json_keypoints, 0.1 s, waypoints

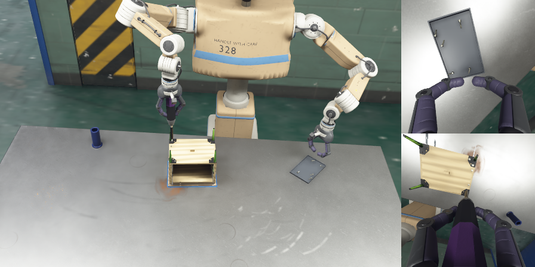R 360 -282 302, -4 -1 -100, 26 -97 0, 26, tips 0 -25 145, 0 17 146. L 286 356 52, 8 -11 -99, -80 -60 1, 13, tips 0 15 130, 0 -15 130. Base. Camera 1726 -138 1416, -75 -1 -66, -4 100 3
{"right": {"points": [364.7, -280.8, 422.2, 354.0, -260.3, 302.3, 365.8, -304.5, 302.4], "thumb": [0.0, -25.0, 145.4], "index": [0.0, 17.3, 145.9]}, "left": {"points": [276.5, 369.4, 170.9, 272.5, 346.0, 52.1, 298.8, 365.8, 51.9], "thumb": [0.0, 15.0, 130.2], "index": [0.0, -14.5, 130.5]}, "base": [0.0, 0.0, 0.000]}

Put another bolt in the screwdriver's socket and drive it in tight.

{"right": {"points": [364.8, -282.9, 416.2, 356.0, -269.4, 296.3, 364.0, -299.3, 296.3], "thumb": [0.0, 2.1, 133.9], "index": [0.0, -20.1, 124.5]}, "left": {"points": [276.7, 370.3, 170.8, 272.7, 346.2, 52.2, 298.5, 365.5, 51.8], "thumb": [0.0, 14.2, 130.2], "index": [0.0, -14.1, 130.4]}, "base": [0.1, 0.9, 0.000]}
